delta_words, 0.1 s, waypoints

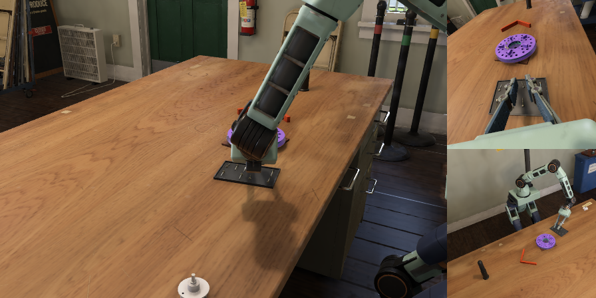R 80 465 941, 8 57 82, 100 0 -10, 22. Base. Camera 509, 0 42 91, 100 -1 0

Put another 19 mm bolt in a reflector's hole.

R up 1 away 1 ccw 4 B500500500
